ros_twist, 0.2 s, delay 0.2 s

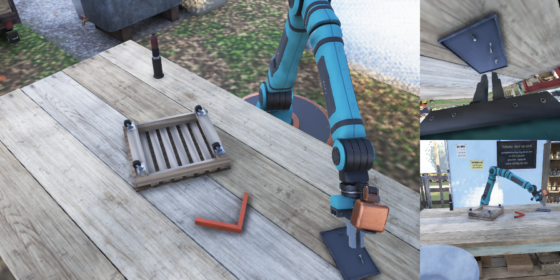R 645 663 59, 43 48 -76, -76 66 -1, 10. Base. Camera 1260 757 889, -52 -52 -68, -69 72 -1

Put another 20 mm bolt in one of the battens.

twist: {linear: {x: -0.004, y: 0.014, z: -0.033}, angular: {x: 0.00, y: 0.00, z: 0.00}}
gripper: {position: 0.010}
cmd_vel: {linear: {x: 0.000, y: 0.000}, angular: {z: 0.00}}
